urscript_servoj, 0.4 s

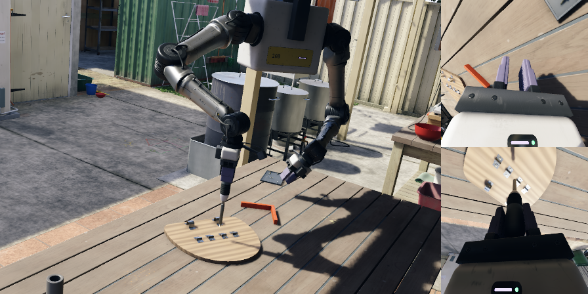R joints 55 60 -83 91 71 -67 -24, 478 -398 237, 0 0 -100, 85 -52 0, 31. L joints -13 25 -47 103 43 -68 31, 135 55 73, -29 -49 -82, 4 85 -52, 22. Torso joints 571. Base. Camera 1803 -1072 801, -86 41 -30, 39 91 13
servoj([0.9532, 1.0385, -1.4483, 1.5900, 1.2445, -1.1728, -0.4233]) # right
rq_move(170) # right
servoj([-0.2255, 0.4348, -0.8154, 1.7971, 0.7442, -1.1833, 0.5392]) # left
rq_move(196) # left
set_torso([0.571])
set_base([0.000, 0.000, 0.0000])

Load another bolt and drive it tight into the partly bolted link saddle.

servoj([0.9739, 1.0439, -1.4741, 1.5169, 1.2842, -1.1432, -0.5416]) # right
rq_move(255) # right
servoj([-0.5040, 0.3661, -0.6803, 1.8770, 0.5183, -1.1321, 1.0118]) # left
set_base([0.000, 0.000, 0.0001])
